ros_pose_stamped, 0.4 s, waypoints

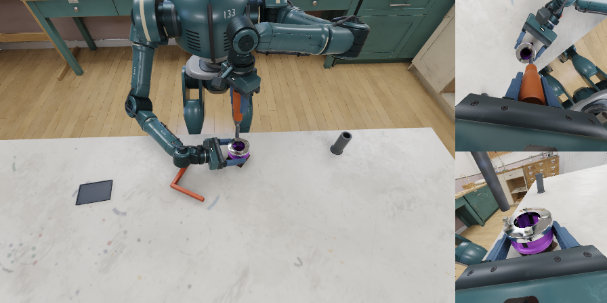R 424 86 47, -24 95 -22, 97 24 0, 80. L 400 82 258, 0 0 -100, -82 -58 1, 34. Base. Camera 882 43 724, -56 0 -83, 2 100 -1
right_pose: {position: {x: 0.4238, y: 0.0856, z: 0.0466}, orientation: {x: -0.480, y: -0.617, z: -0.385, w: 0.491}}
right_gripper: {position: 0.0796}
left_pose: {position: {x: 0.3997, y: 0.0816, z: 0.2578}, orientation: {x: 0.887, y: -0.461, z: -0.001, w: 0.003}}
left_gripper: {position: 0.0342}
base: {forward: 0.0000, left: 0.0000, turn_left: 0.000}

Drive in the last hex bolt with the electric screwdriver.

right_pose: {position: {x: 0.4234, y: 0.0853, z: 0.0466}, orientation: {x: -0.481, y: -0.616, z: -0.383, w: 0.493}}
right_gripper: {position: 0.0697}
left_pose: {position: {x: 0.3952, y: 0.0800, z: 0.2525}, orientation: {x: 0.887, y: -0.461, z: 0.000, w: 0.003}}
left_gripper: {position: 0.0011}
